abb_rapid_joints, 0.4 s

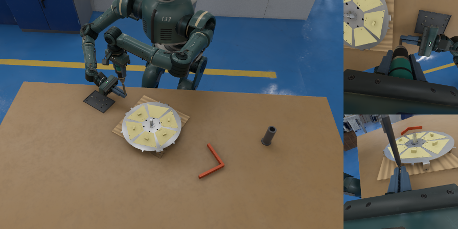R joints 38 43 -63 97 -49 47 -87, 403 -20 72, -8 97 -24, 100 8 1, 2. L joints 99 14 -83 96 -80 98 79, 405 -9 242, 0 0 -100, -9 -100 0, 36. Torso joints 336. Base. Camera 1065 728 1173, -50 -34 -80, -56 83 0
T_ROB_R: MoveAbsJ [38.5,43.3,-62.7,97.2,-48.8,47.3,-86.8], vmax, fine, tool0;
T_ROB_R: g_MoveTo 2.4;
T_ROB_L: MoveAbsJ [99.2,13.7,-82.6,96.0,-80.0,98.5,78.6], vmax, fine, tool0;
T_ROB_L: g_MoveTo 36.2;
Set_torso [335.6];
Set_base [0.0,0.0,0.0];

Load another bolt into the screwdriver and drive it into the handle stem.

T_ROB_R: MoveAbsJ [38.4,43.2,-62.7,97.1,-48.8,47.3,-87.0], vmax, fine, tool0;
T_ROB_R: g_MoveTo 5.2;
T_ROB_L: MoveAbsJ [99.3,13.7,-82.5,96.0,-79.9,98.6,78.6], vmax, fine, tool0;
T_ROB_L: g_MoveTo 22.4;
Set_base [0.0,0.1,0.0];
